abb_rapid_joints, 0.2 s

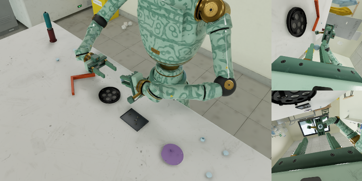R joints 32 34 -43 91 150 -65 104, 450 -48 888, 0 100 0, -100 0 0, 64. L joints 38 40 -50 102 126 -56 33, 431 38 876, -1 -95 -30, -2 -30 95, 21. Torso joints 288. Camera 989 649 1630, -51 -49 -71, -69 72 0
T_ROB_R: MoveAbsJ [32.3,34.3,-42.5,90.5,150.0,-65.5,103.8], vmax, fine, tool0;
T_ROB_R: g_MoveTo 63.9;
T_ROB_L: MoveAbsJ [37.8,40.0,-50.1,102.5,126.2,-56.4,32.6], vmax, fine, tool0;
T_ROB_L: g_MoveTo 20.6;
Set_torso [288.2];

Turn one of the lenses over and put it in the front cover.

T_ROB_R: MoveAbsJ [32.3,34.2,-42.6,90.6,150.0,-65.4,103.9], vmax, fine, tool0;
T_ROB_L: MoveAbsJ [33.4,31.7,-44.9,94.5,136.8,-59.1,21.0], vmax, fine, tool0;
T_ROB_L: g_MoveTo 10.8;
